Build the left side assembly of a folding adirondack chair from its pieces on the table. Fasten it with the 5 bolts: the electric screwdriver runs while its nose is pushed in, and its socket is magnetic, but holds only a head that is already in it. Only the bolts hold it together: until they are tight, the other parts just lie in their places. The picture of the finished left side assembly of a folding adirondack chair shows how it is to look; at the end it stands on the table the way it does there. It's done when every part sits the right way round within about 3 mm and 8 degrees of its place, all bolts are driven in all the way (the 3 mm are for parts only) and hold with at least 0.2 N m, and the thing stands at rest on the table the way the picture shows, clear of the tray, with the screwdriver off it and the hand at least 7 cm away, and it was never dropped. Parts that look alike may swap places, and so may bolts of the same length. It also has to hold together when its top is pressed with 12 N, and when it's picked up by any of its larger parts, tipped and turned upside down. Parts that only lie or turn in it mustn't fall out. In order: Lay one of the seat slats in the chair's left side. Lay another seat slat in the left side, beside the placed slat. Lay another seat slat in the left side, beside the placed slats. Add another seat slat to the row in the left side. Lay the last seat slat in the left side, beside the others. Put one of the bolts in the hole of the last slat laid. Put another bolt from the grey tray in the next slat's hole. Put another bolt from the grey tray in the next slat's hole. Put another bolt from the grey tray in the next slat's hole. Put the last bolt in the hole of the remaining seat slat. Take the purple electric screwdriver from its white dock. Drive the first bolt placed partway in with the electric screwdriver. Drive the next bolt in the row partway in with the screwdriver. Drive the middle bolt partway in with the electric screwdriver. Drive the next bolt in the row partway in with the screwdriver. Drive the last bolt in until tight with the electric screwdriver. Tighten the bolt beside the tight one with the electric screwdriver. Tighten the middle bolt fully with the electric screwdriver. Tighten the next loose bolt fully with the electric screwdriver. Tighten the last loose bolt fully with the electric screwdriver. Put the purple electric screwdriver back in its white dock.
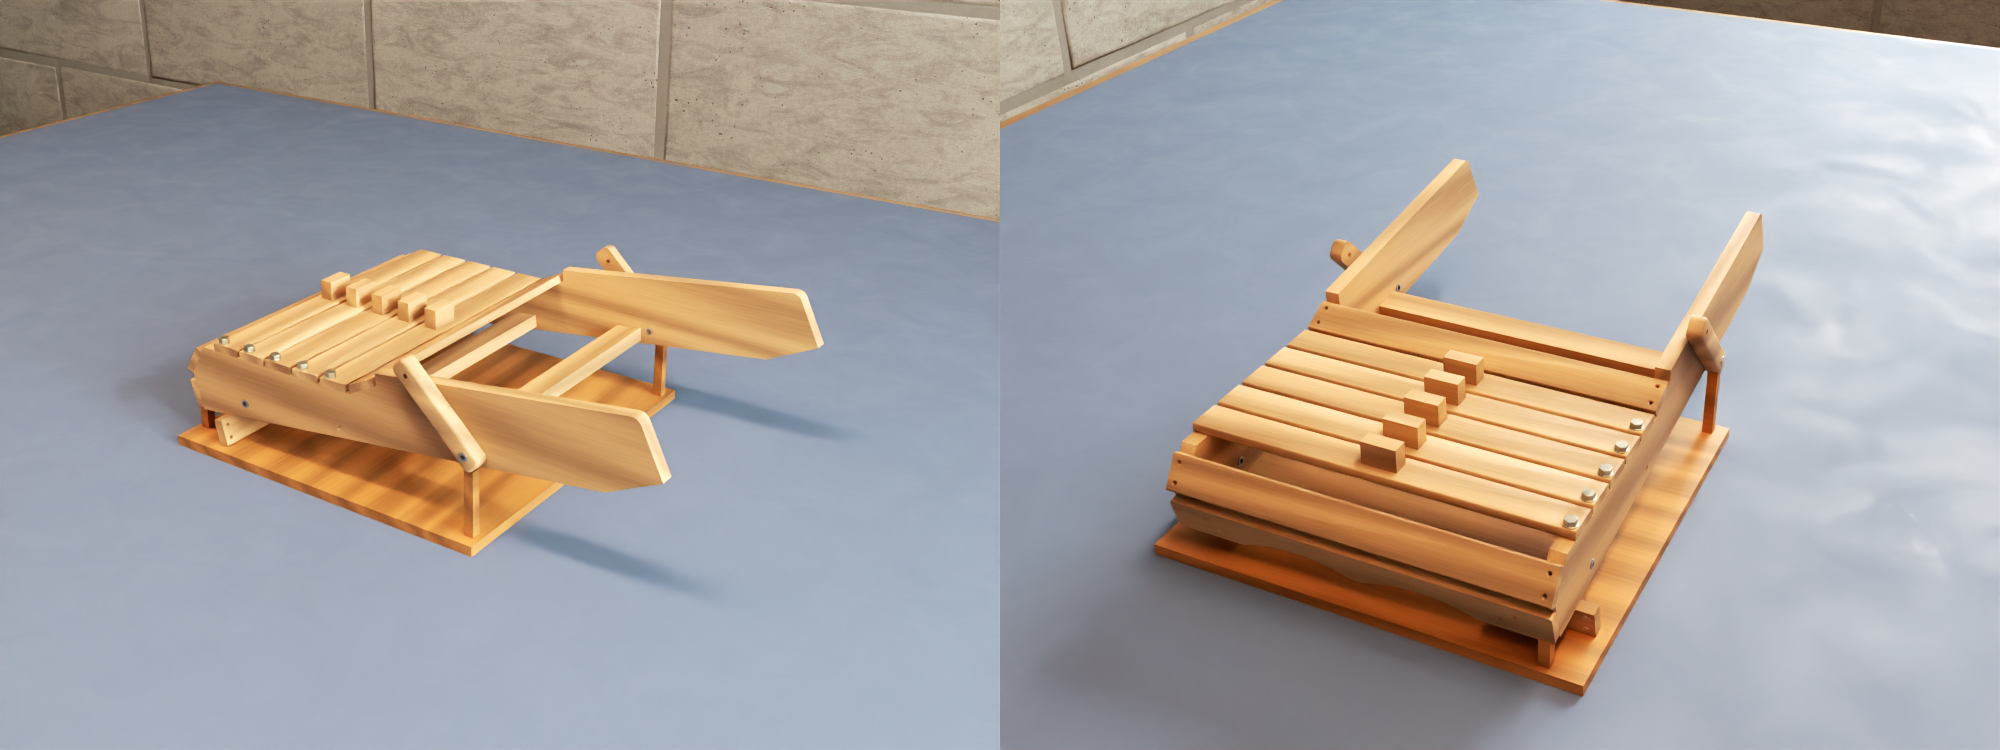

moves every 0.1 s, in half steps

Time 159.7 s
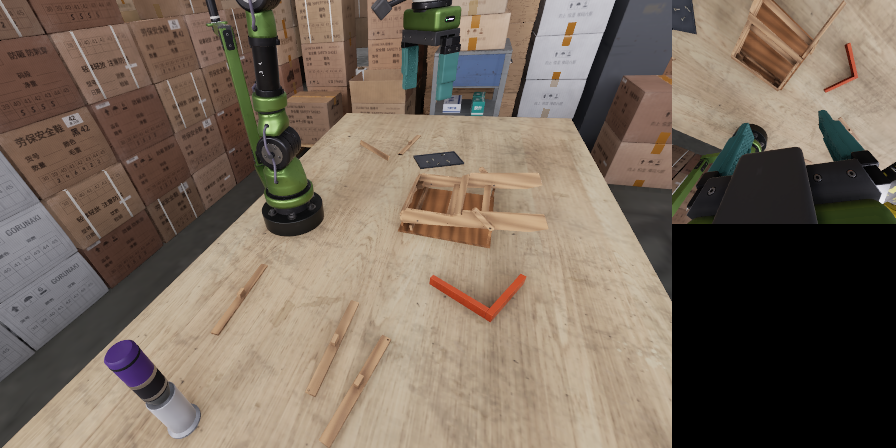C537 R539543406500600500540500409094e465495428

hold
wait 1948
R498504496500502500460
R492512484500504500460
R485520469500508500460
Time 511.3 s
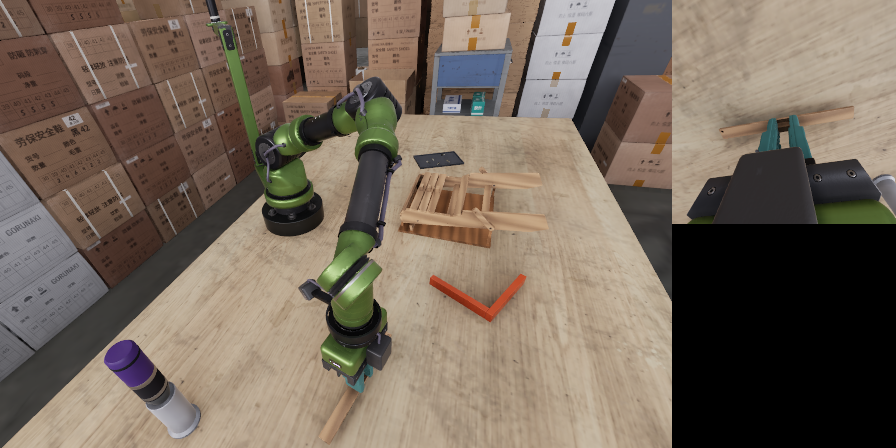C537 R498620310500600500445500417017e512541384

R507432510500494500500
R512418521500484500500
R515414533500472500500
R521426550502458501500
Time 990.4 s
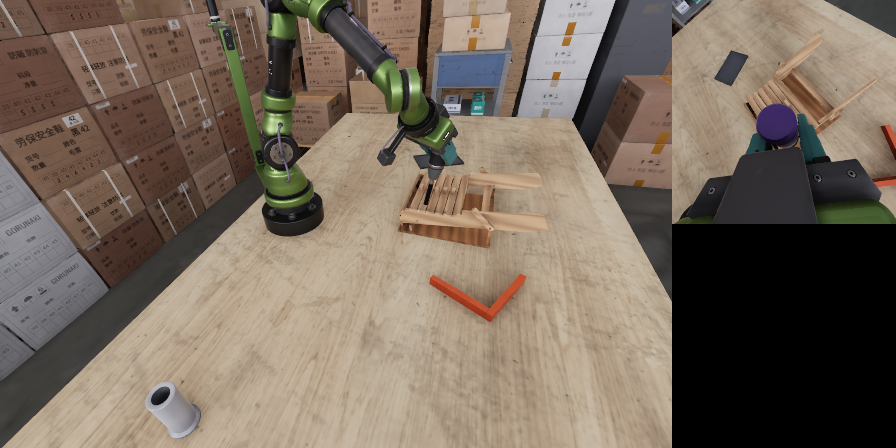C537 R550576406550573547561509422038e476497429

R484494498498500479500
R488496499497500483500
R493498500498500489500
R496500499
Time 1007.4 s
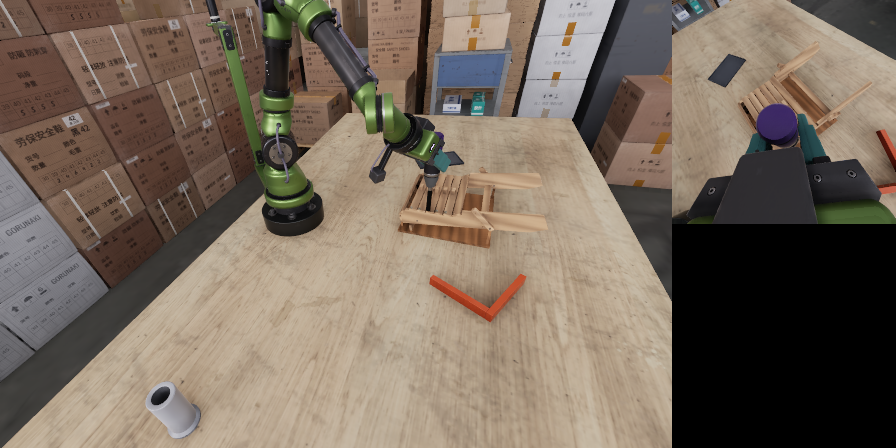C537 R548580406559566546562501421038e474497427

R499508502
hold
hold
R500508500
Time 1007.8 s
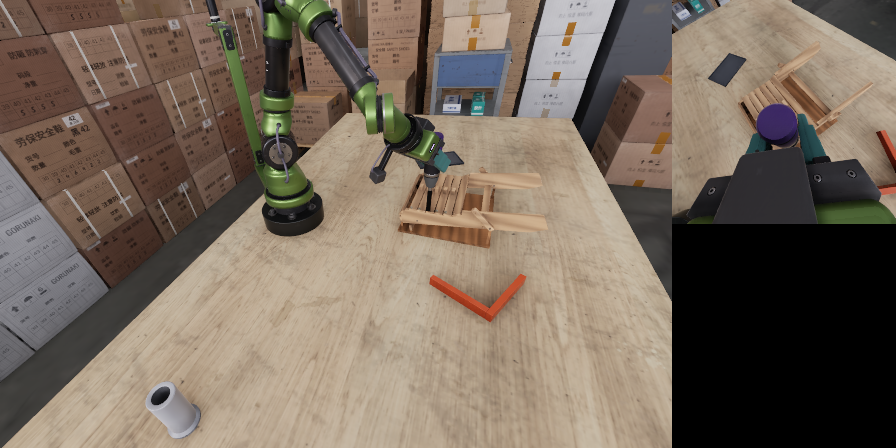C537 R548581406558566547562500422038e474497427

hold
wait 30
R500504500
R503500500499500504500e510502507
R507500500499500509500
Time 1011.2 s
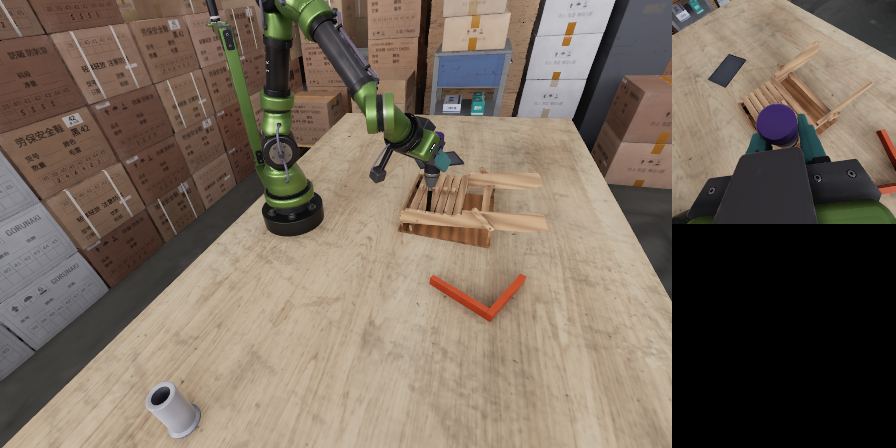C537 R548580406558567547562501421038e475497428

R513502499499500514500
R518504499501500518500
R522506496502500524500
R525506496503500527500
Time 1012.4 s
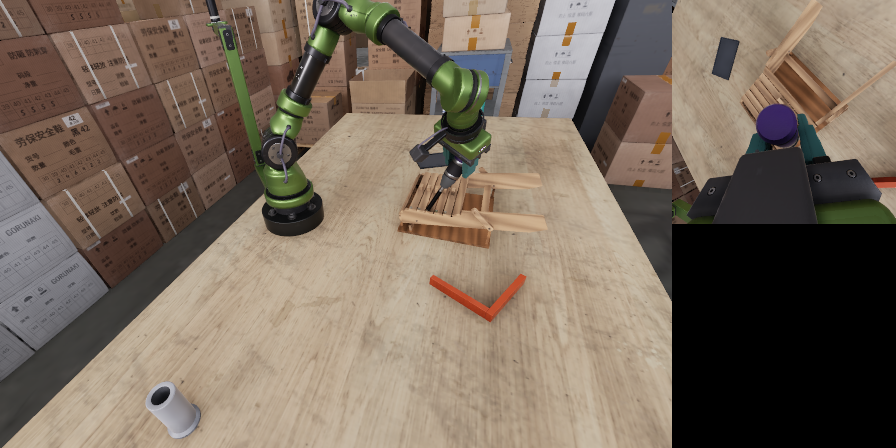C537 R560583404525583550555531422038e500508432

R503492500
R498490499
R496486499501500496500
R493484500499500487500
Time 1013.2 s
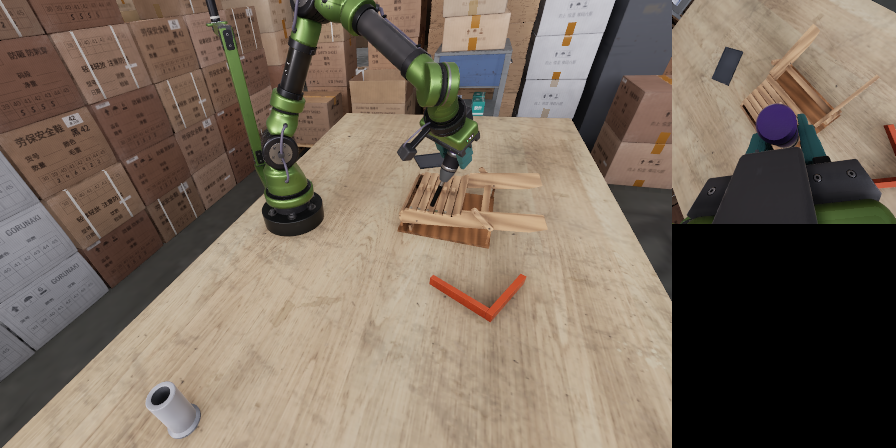C537 R557578404540578548559517421038e488501431

R481486496498500472500
R484492498499500474500
R487494498498500479500
R490496500498500486500
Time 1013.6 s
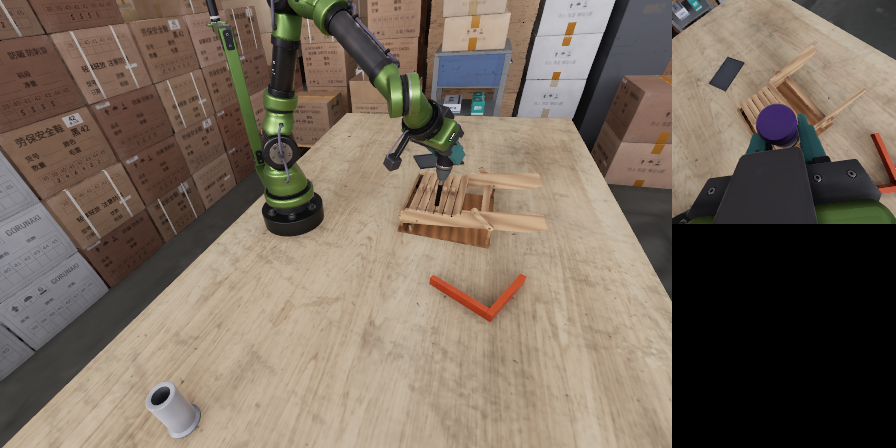C537 R553576404555569547562504421038e478498429

R493496500499500492500
R494498501499500494500
hold
R498500499501500498500
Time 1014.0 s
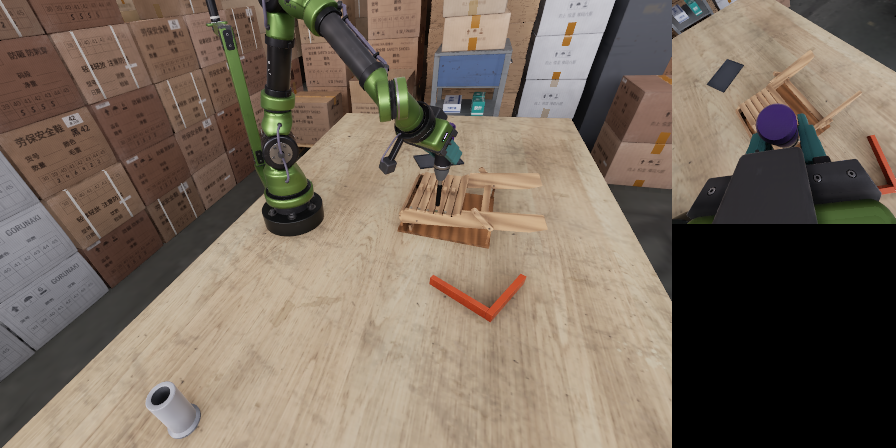C537 R552575404558567546562501421038e475497428

hold
R500500500
hold
hold
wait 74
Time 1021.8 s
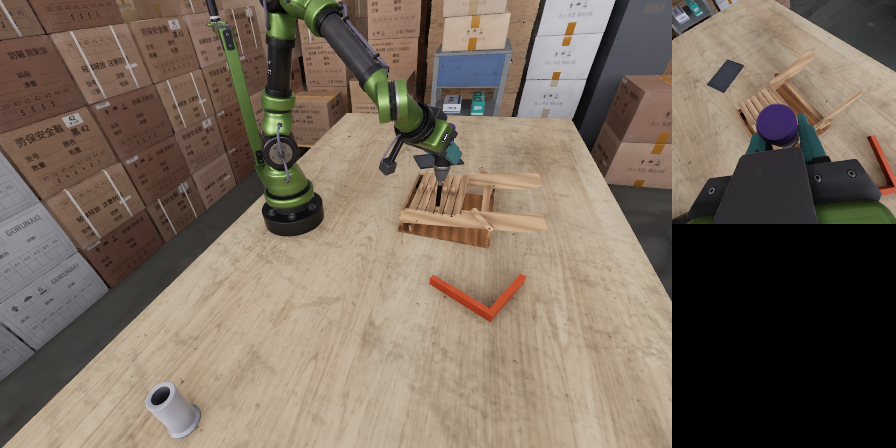C537 R552576404558567546562501421038e476497428

R498502499
R496506499
R496508499
R498506499
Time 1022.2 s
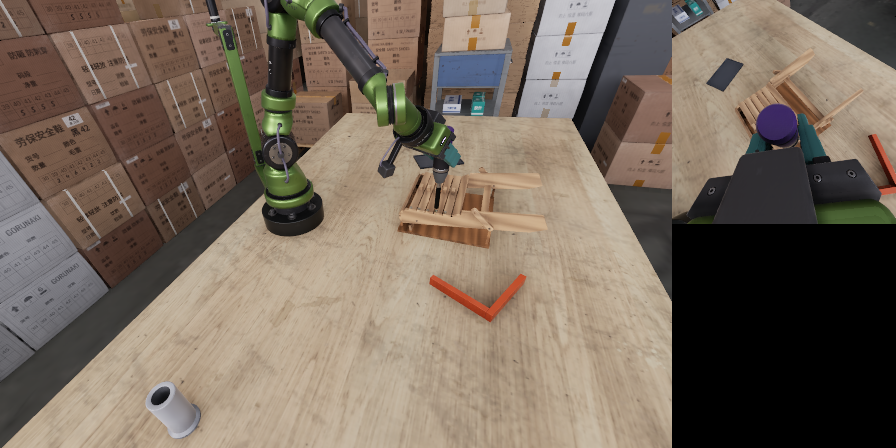C537 R552577404558567546562501421038e476497428

R500504500
R500504500
R500504500
R500504500
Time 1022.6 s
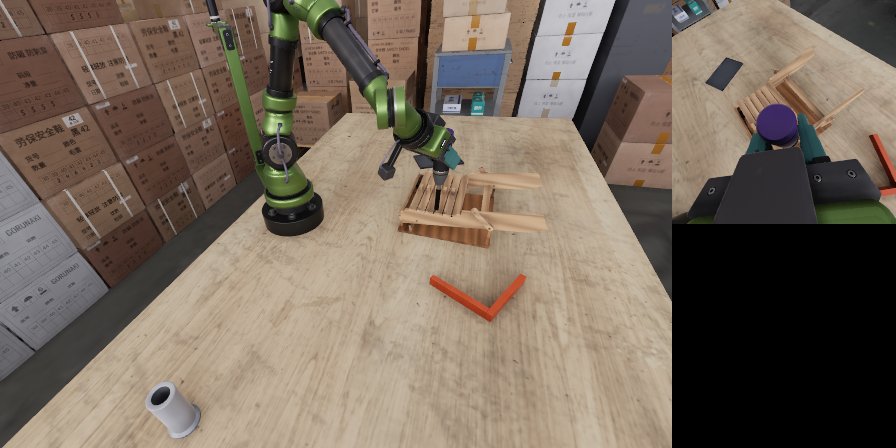C537 R552578404558567546562501421038e478498428

R500506500
R500506500
R500506500e511502505
R499508502
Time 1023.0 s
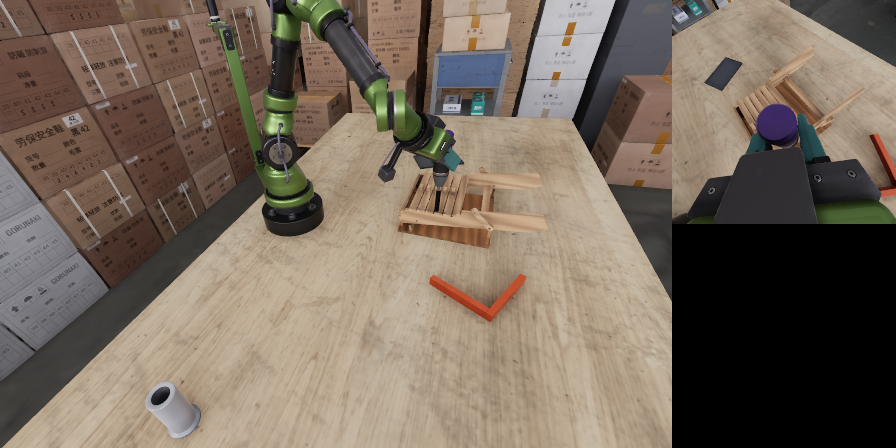C537 R552579403558567546562501421038e479498429

R499510502
hold
R500510500
hold
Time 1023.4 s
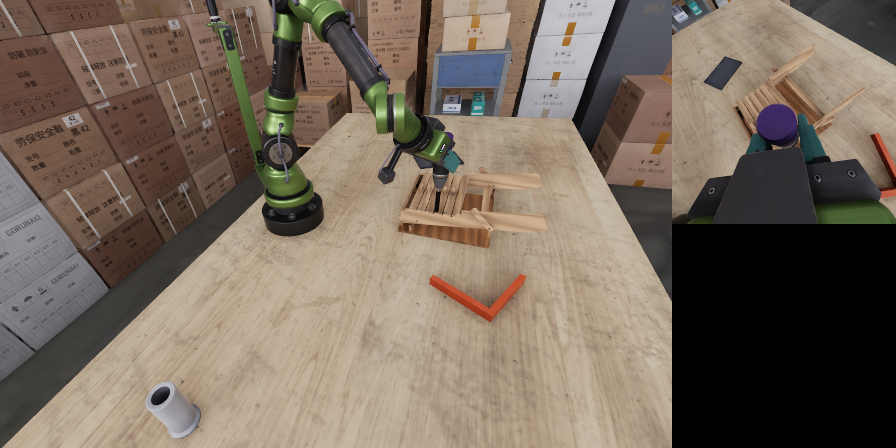C537 R552580403559566546562501421038e480498429

R499510502
hold
hold
hold
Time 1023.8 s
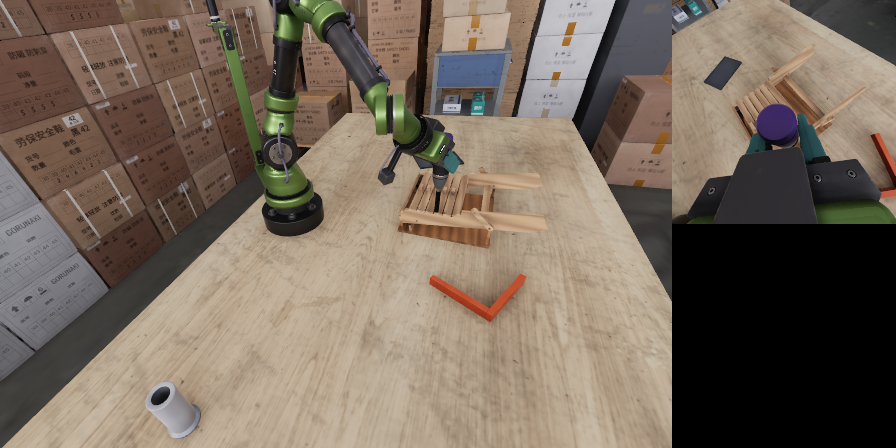C537 R552580403559566546562501421038e480498429

R499508502
hold
hold
hold
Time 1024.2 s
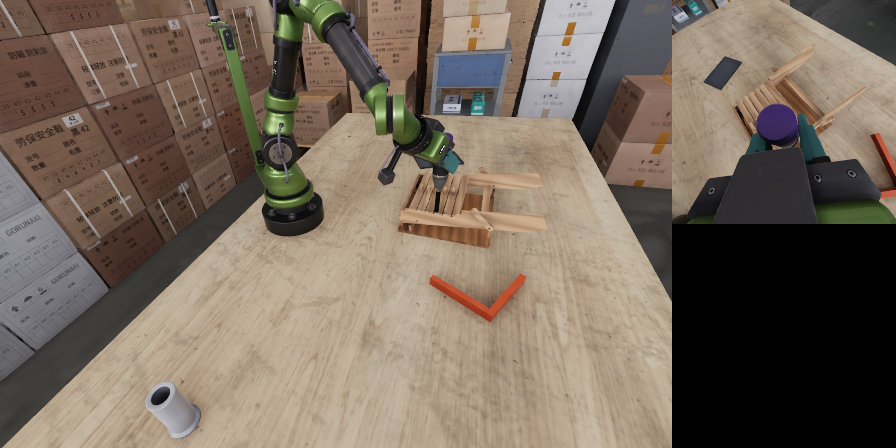C537 R552581403559566546562500421038e480498429

hold
hold
hold
R499508502
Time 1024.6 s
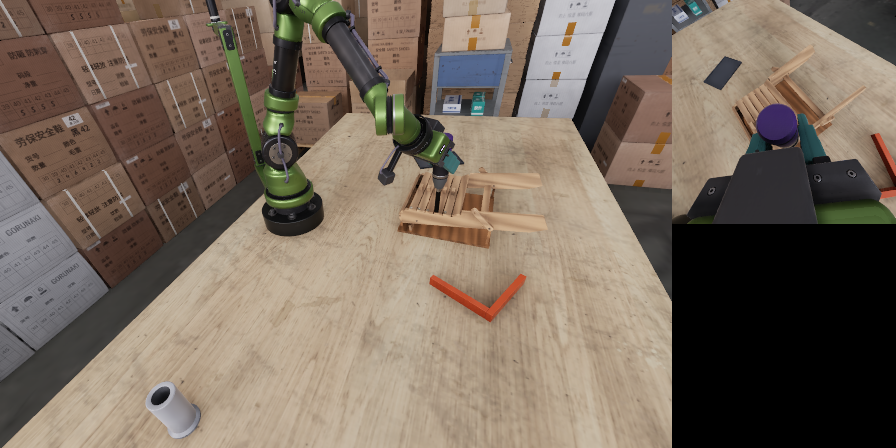C537 R552581403559566546562500421038e480498429

hold
hold
hold
hold
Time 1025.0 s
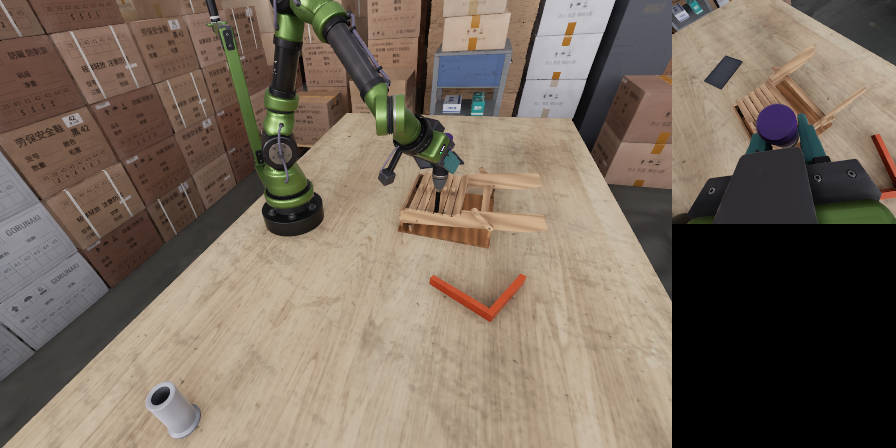C537 R552581404558566547562500422038e481499429

hold
hold
R499508502
hold
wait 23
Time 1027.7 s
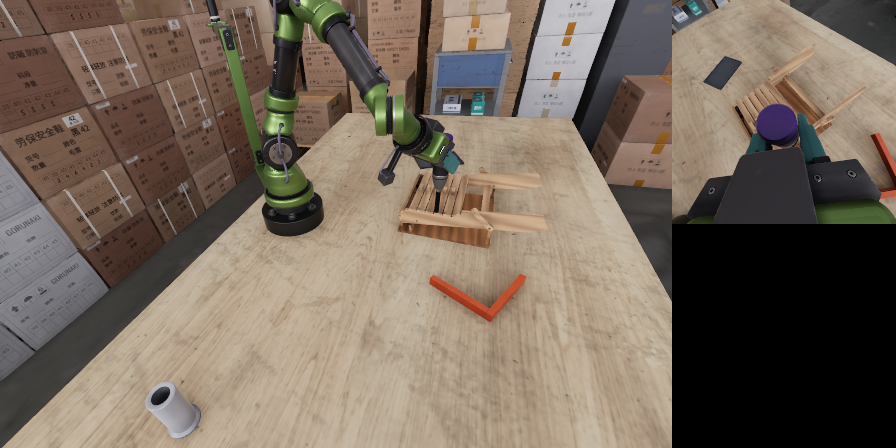C537 R552581403559566546562500421038e481498429

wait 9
R502502501499500504500
R504500501500500507500
R510502500501500513500
R516504499501500518500
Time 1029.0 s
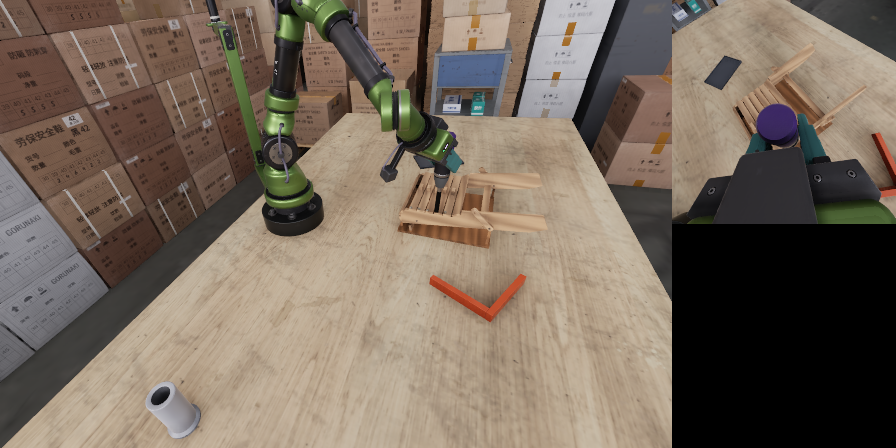C537 R553580403556569547562504421038e482499429

R521506498504500522500
R522510496504500525500
R524512498503500527500
R524512498502500528500
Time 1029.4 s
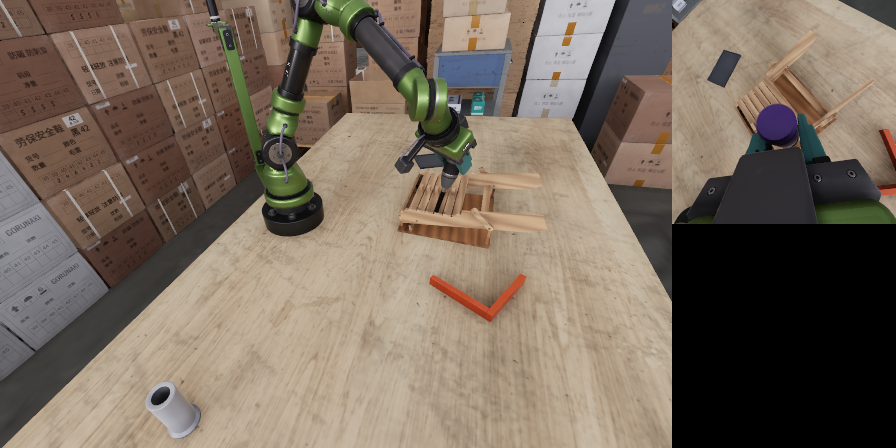C537 R558581403543576549560516422038e492503431

R524512498503500527500
R522514496502500524500
R517512497500500520500
R514508498501500516500
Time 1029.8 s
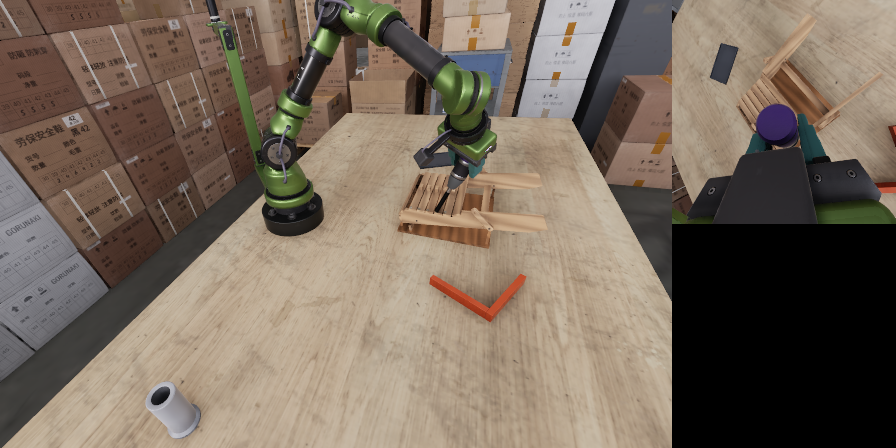C537 R563583402528582550557528423038e502508430

R508504499500502510500
R504500498500502507500
R501496498
R500492497500500500500
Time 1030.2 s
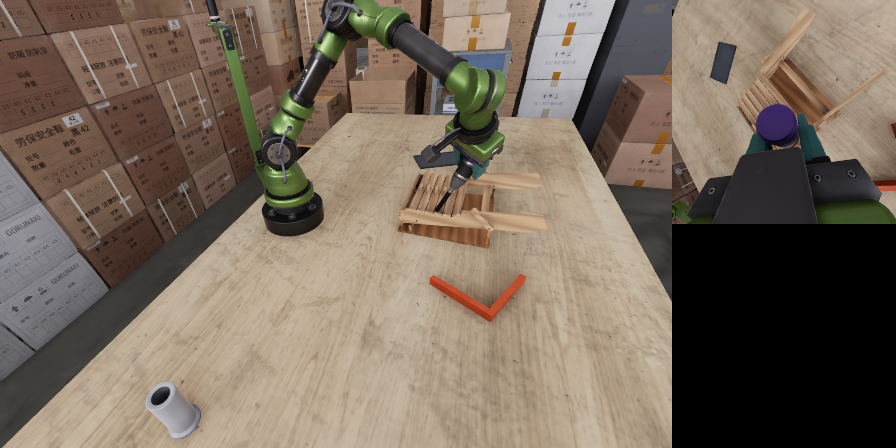C537 R564583402525583551554531422038e504510430

R498488499500498497500
R496484499499498492500
R490480500497500483500
R486480499498500476500e461476509
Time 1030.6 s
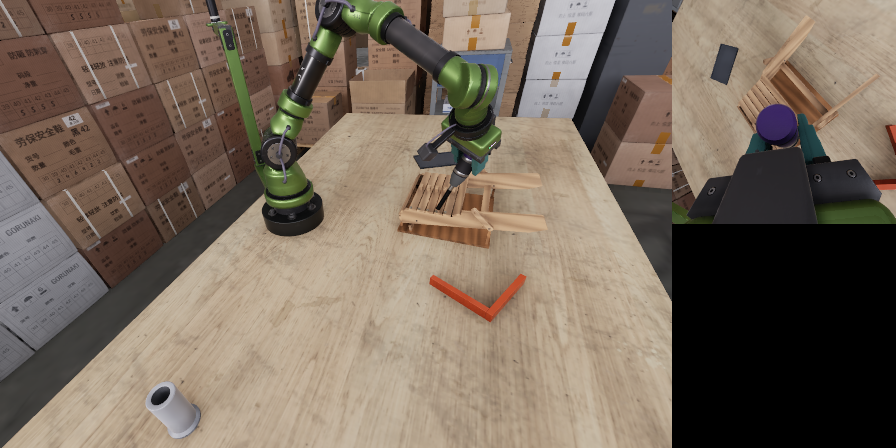C537 R563580402530582550557527422038e500507430

R483478500497500473500
R482478501497500470500
R481482499497500470500
R482488497497500473500
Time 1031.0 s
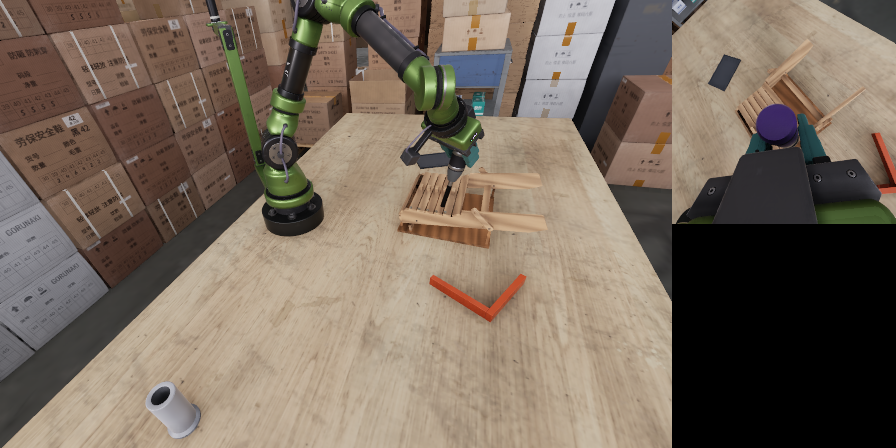C537 R559576402547574547561511422038e489502431

R484492498498500479500
R488496499497500483500
R493498500498500489500
R494498501500500493500
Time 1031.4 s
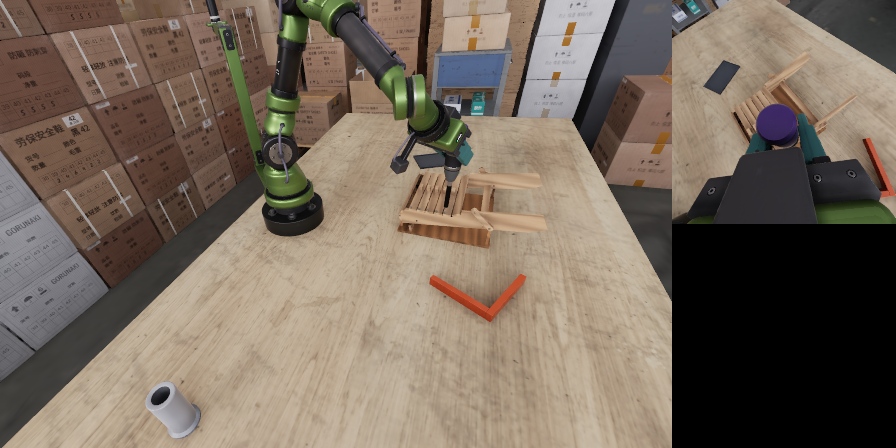C537 R557575402556568546562502421038e483499429

R496502499
R499502502498500499500
R500502500
R500500500
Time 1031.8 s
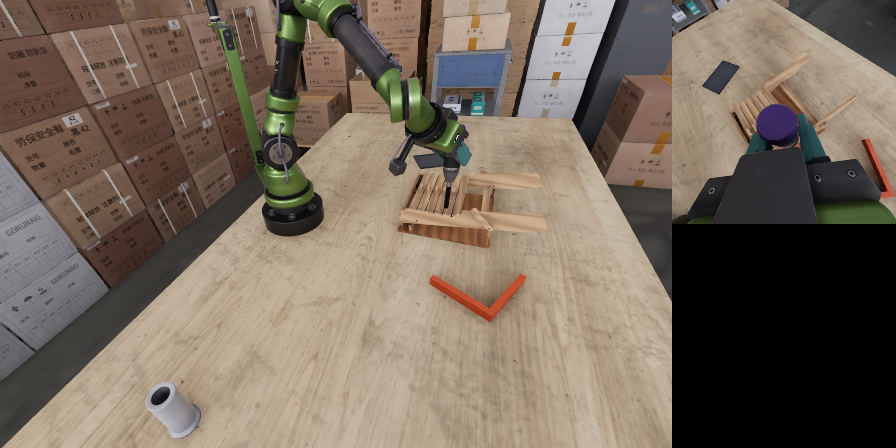C537 R556576402558568546562500421038e482499429

hold
hold
hold
R500498500501500498500
hold
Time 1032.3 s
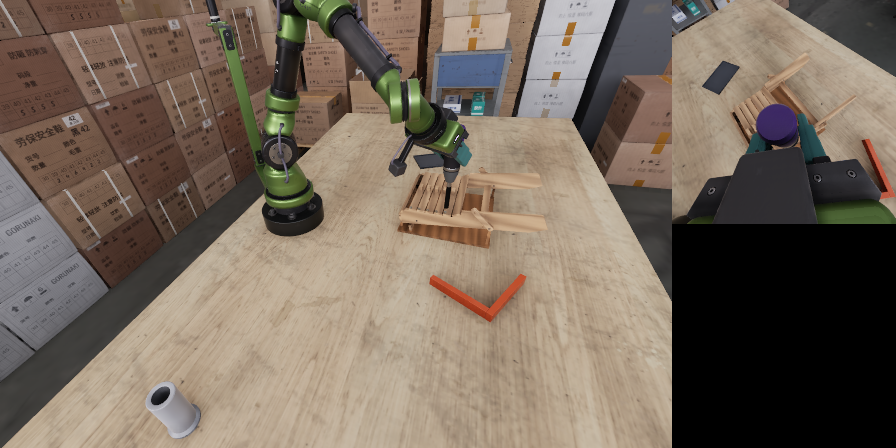C537 R556576402558567546562500421038e482499429

hold
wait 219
R498502499
R498506499
R497506500
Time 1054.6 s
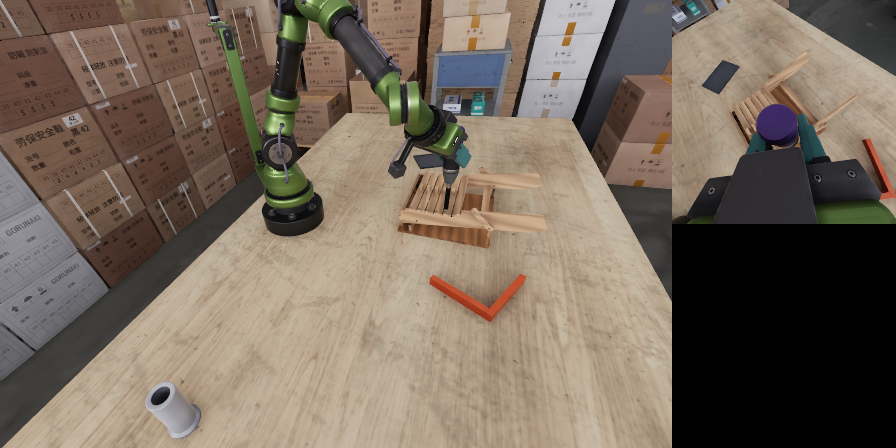C537 R556577402558567546562500421038e483499429

R497506500
R498504499
R498504499
R500504500
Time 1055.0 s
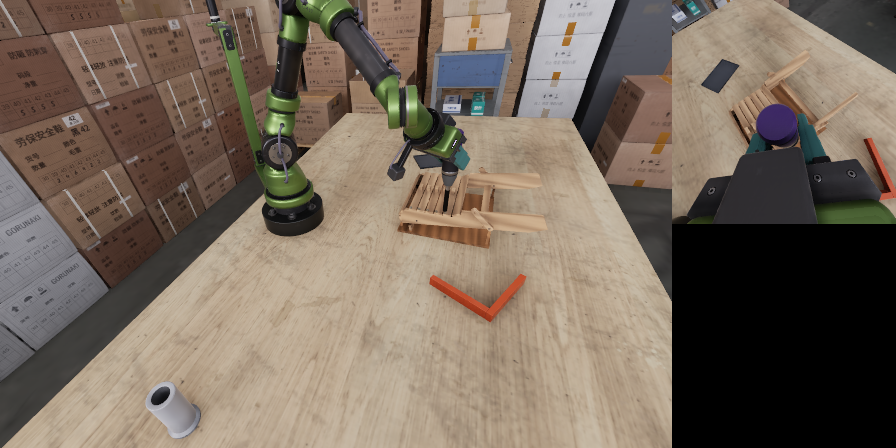C537 R556578402558567546562500421038e483499429

R500504500
R500504500
R500502500
R500504500
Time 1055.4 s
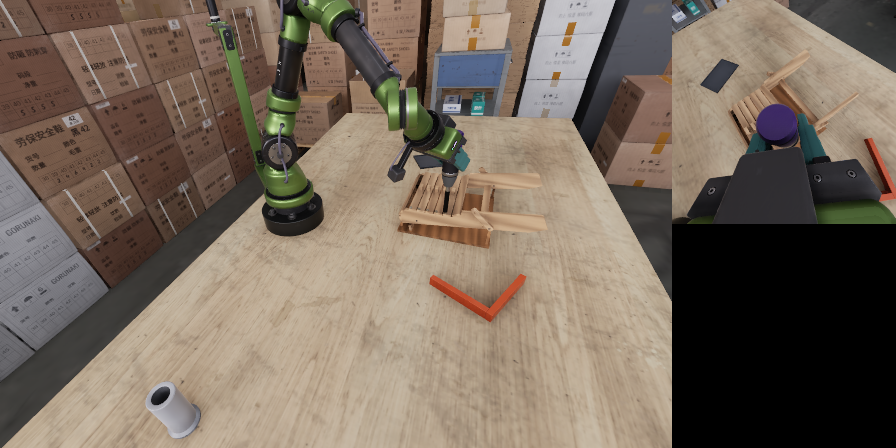C537 R556579402558567546562500421038e484500429

R500508500
R499510502
R499510502
R500512500
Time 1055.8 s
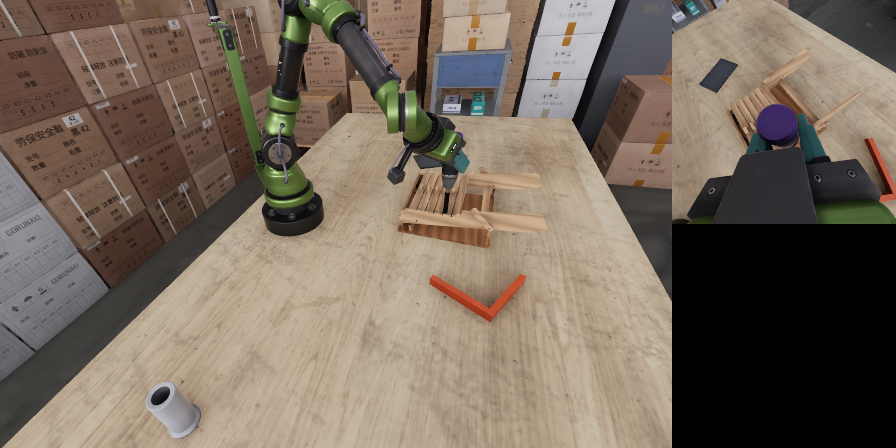C537 R556580402559567546562500421038e484500429

R500510500
hold
R499508502
hold
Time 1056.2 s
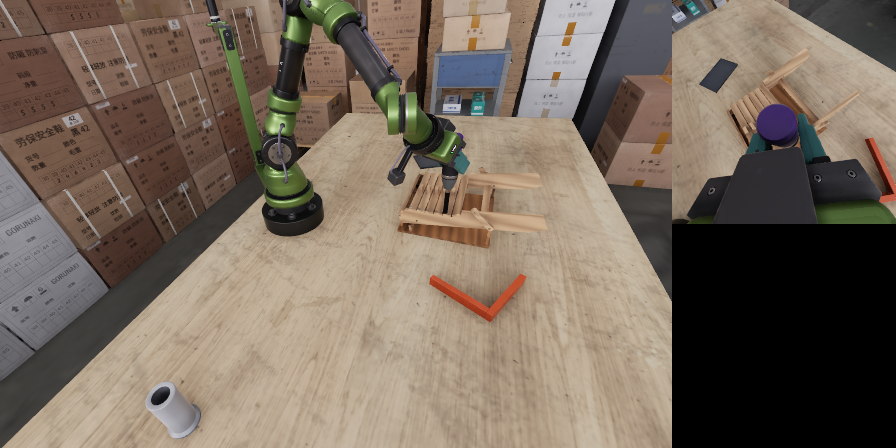C537 R556580402559567546562500421038e485500429

hold
R499508502
R499510502
hold
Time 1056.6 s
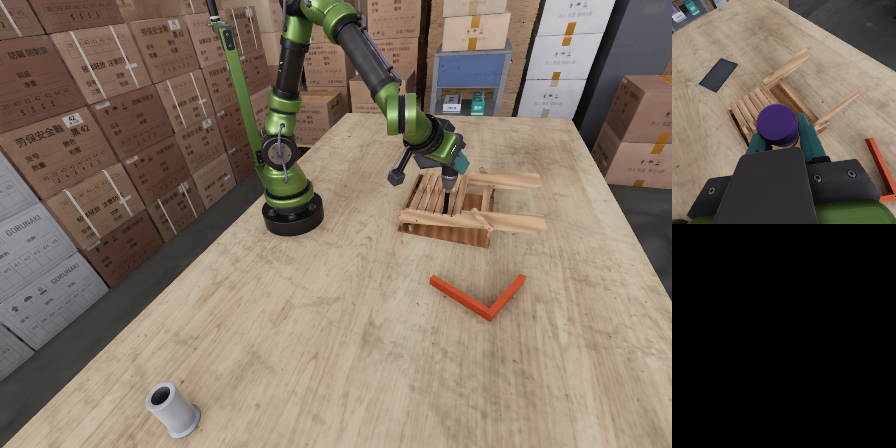C537 R556581402559566546562500421038e485500429

R502508501
hold
R499508502
hold
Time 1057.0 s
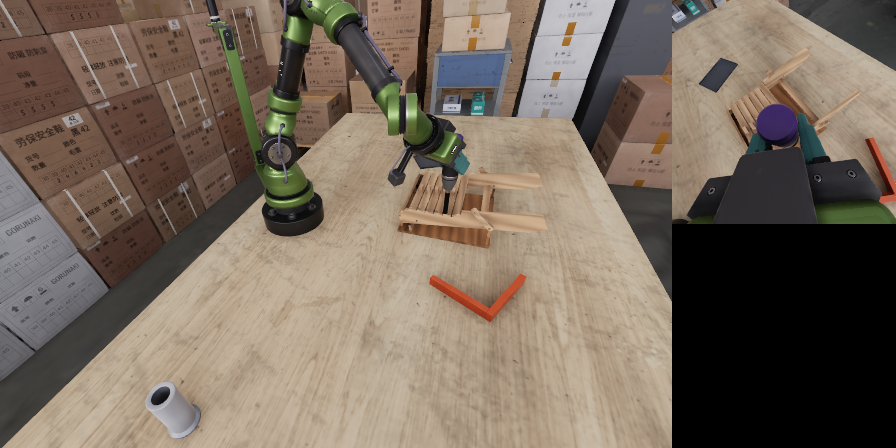C537 R556581402559567546562500421038e485500429

hold
hold
hold
hold
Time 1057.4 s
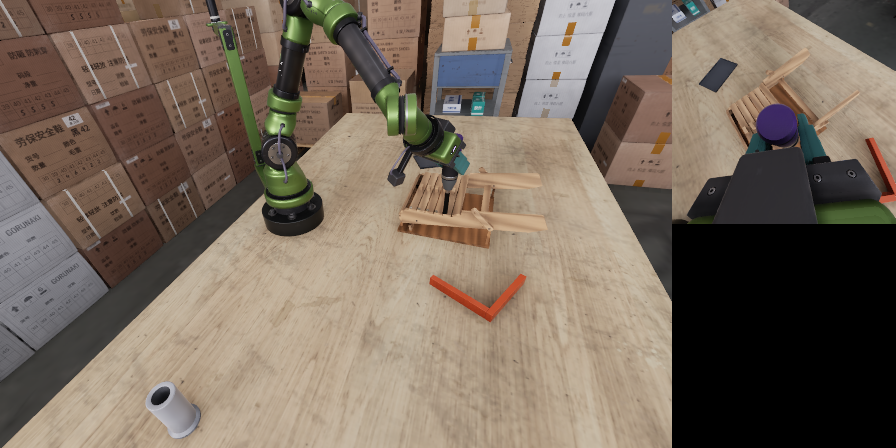C537 R556581402559567546562500421038e485500429

hold
hold
hold
hold
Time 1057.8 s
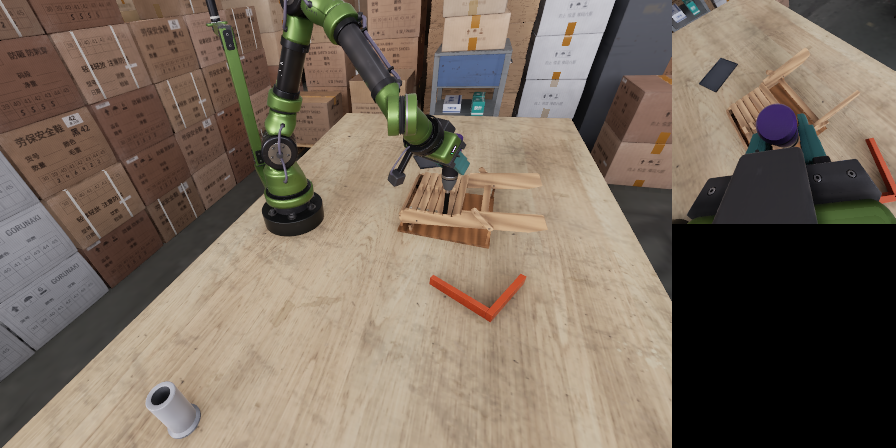C537 R556581402559567546562500421038e485500429

hold
hold
hold
hold
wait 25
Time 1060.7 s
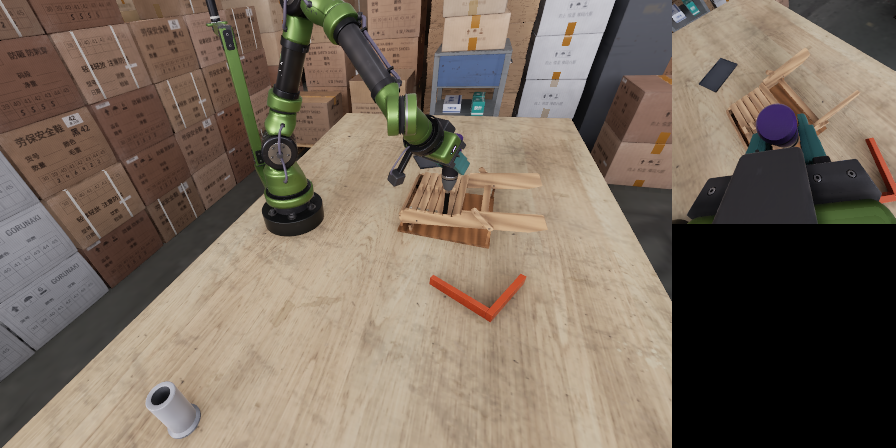C537 R556581402559567546562500421038e485500429

hold
hold
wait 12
R499506502498500503500
R502502504496500505500
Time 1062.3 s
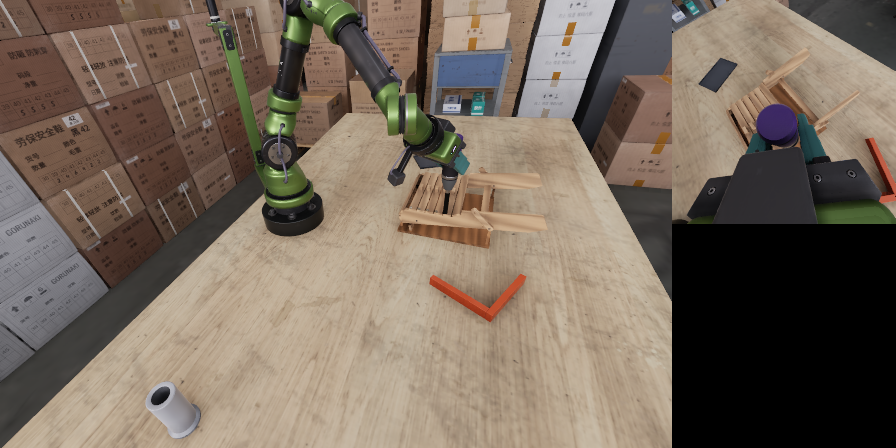C537 R556581402559567546562500421038e485500429

R505502506494500508500
R510504510491500513500
R516506512488500516500
R519508514486500519500
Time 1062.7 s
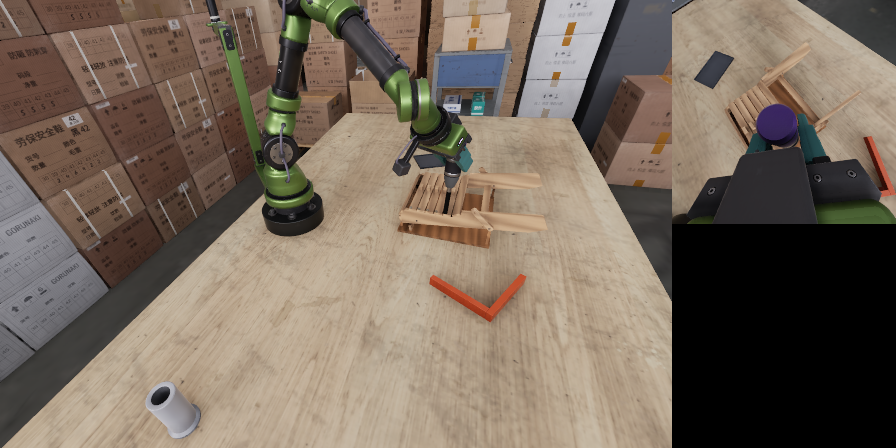C537 R559580404553574541562500421038e484500431

R521508518483500520500e515508531
R522510521483500520500
R520510520484500518500
R519508519485500517500
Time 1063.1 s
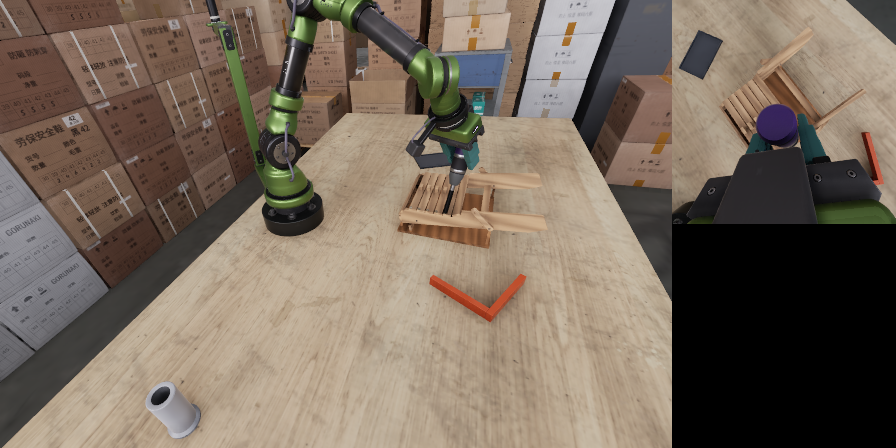C537 R563582407540586531562500421038e488502438

R517508515488500516500
R513504509491500513500
R508502506494500508500
R505498504496500505500
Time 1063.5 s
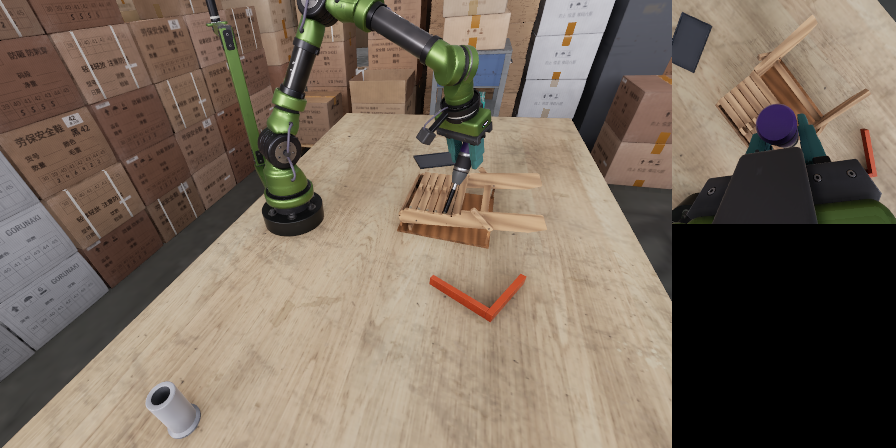C537 R566584410530592524562500422038e492504442

R502494501
R500492500
R498488499501500498500
R497484498504500495500
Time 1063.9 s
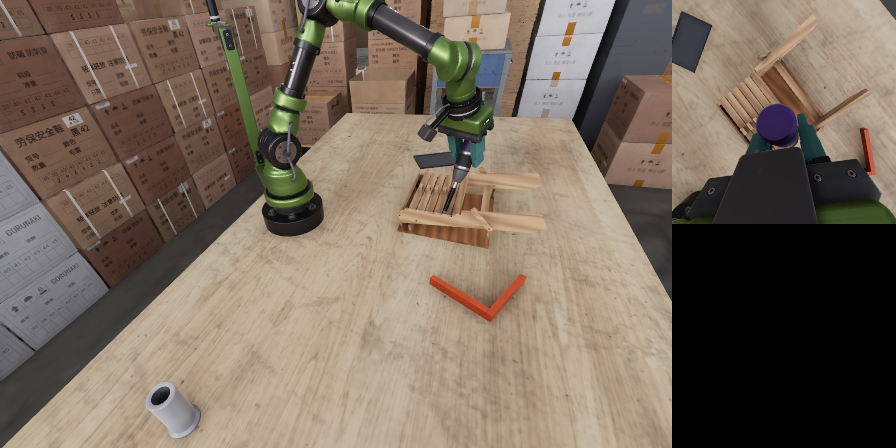C537 R566582410530592524562500422038e492504442

R493476493507500490500
R487464488511500485500
R482452484517500480500
R476446478520500475500
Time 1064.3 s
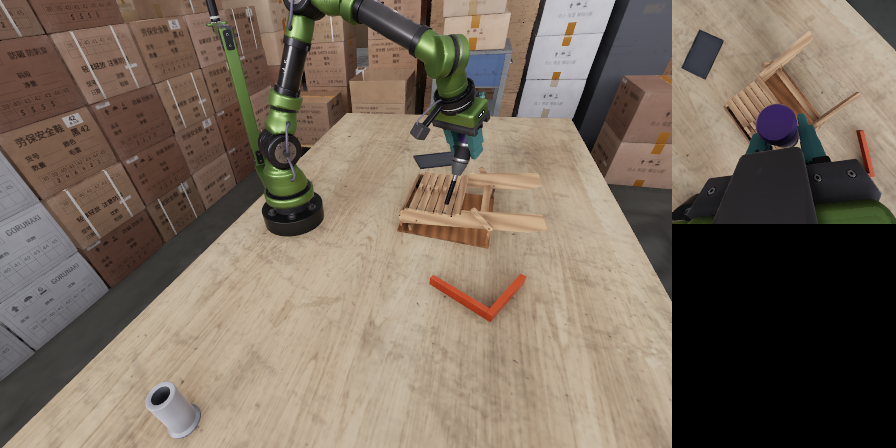C537 R563575407540586531562500422038e484500437

R475444477519502477500
R480442480512504484500
R487448466507510490500
R495454439504520495500
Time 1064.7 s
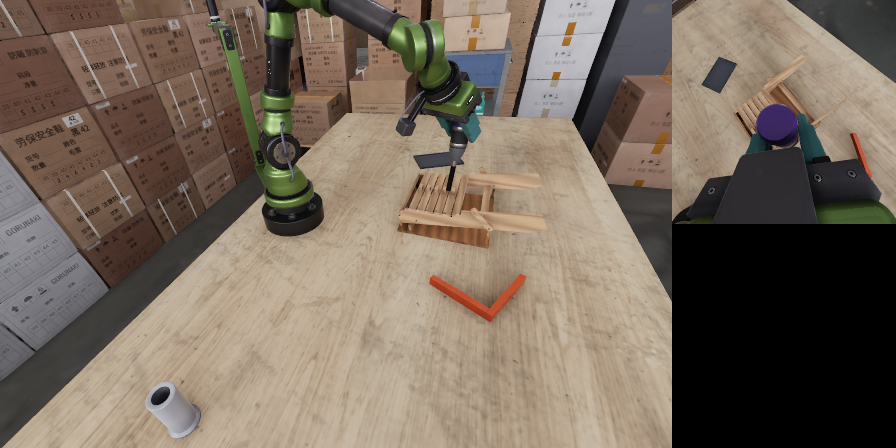C537 R559563402552577538559500419038e474497430

R492464415501528498500e513502499
R488474405501534498500
R484482402501538498500
R482490403501538498500
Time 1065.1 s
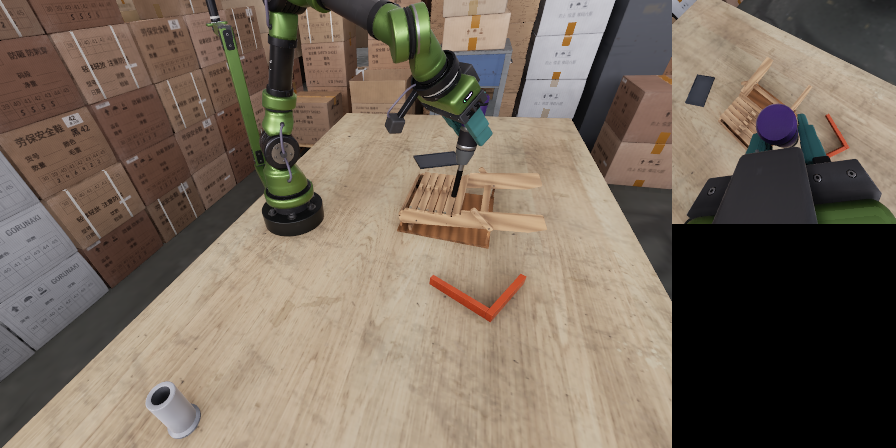C537 R556557382561576525537500407038e477498430

R479494406501538498500
R475494405500538497500
R471496407498538499500
R469498410498538499500e529510494
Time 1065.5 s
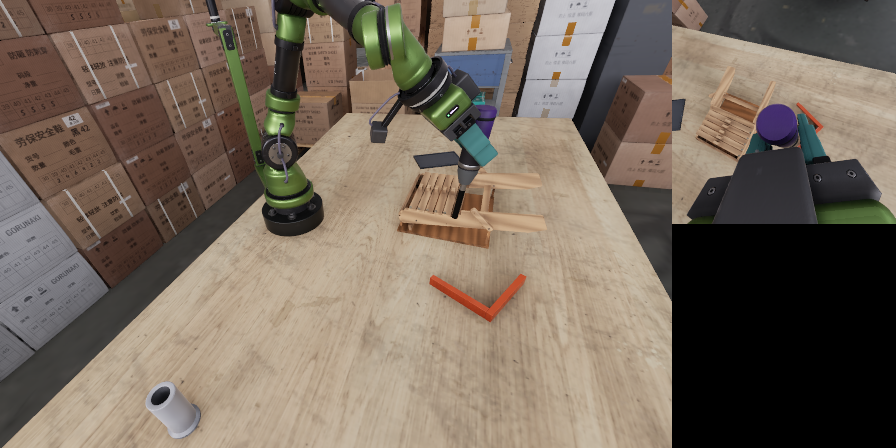C537 R551556361566575507510501400038e482499427

R465500415498538499500
R463502419500538497500
R460502422501538498500
R458498425501538498500
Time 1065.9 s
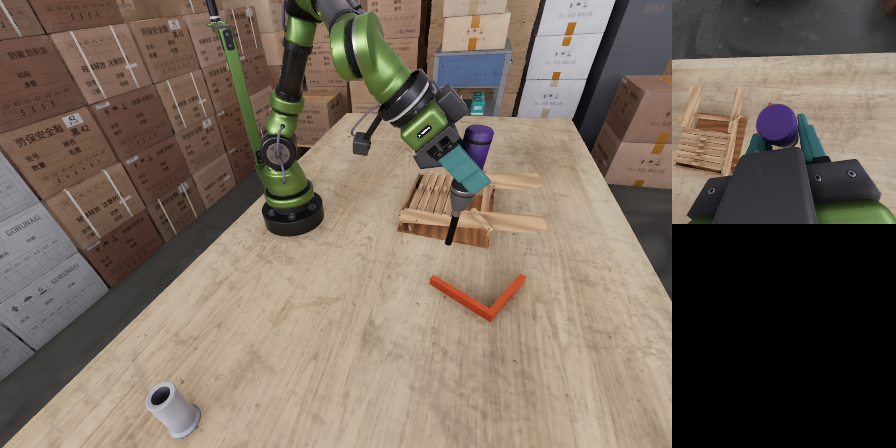C537 R543557343566574488481501402038e488501425

R457496429498538499500
R455498433498538499500e526512494
R453498436498538499500
R446498438498538499500
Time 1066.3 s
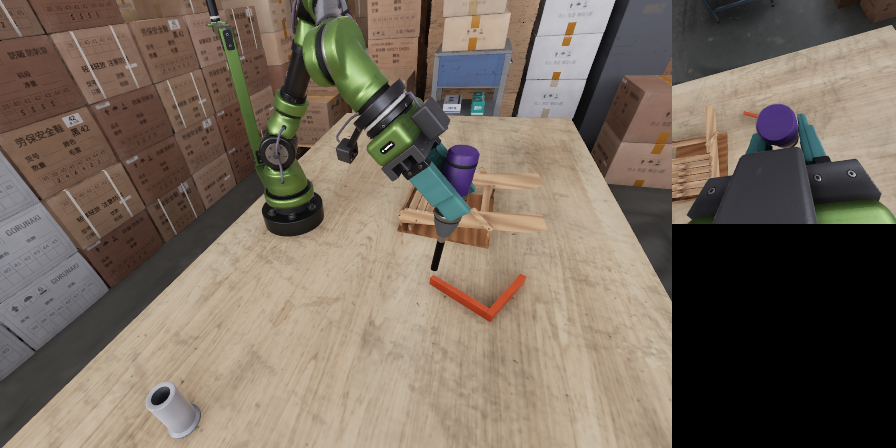C537 R533557329561573469454501411038e493504423

R442498441498538499500
R442498443498536499500e524514488
R441498445498538499500
R441498452498538499500
